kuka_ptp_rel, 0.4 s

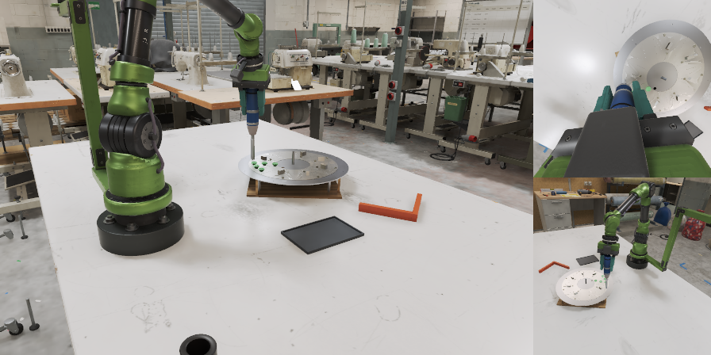R joints -37 10 -15 106 -5 60 -48, 379 186 197, 17 19 -97, 74 -68 0, 37. Camera -172 -743 401, 51 79 -35, 84 -54 1

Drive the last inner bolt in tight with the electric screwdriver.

PTP_REL {A1 -0.07, A2 -0.23, A3 0.02, A4 -0.21, A5 -0.32, A6 0.49, A7 0.09}
GRIP(0.5)
